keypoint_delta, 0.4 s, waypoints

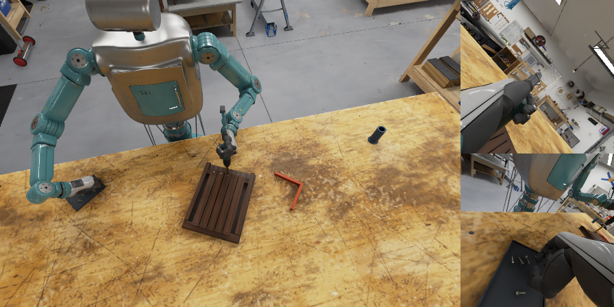R -633 953 439, -8 99 12, 80 -1 59, 2, tips 18 34 106, 18 60 108, 6 44 74. L -81 707 446, -72 -10 -68, -69 6 72, 0, tips 65 -95 80, 22 -32 67, 5 -28 65. Base. Camera 961, -2 84 54, 100 3 0

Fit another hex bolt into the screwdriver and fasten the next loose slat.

R500500500503500503496500498i500500500m500500500 L500497500500500500500500500t500499500i501496495m500494493
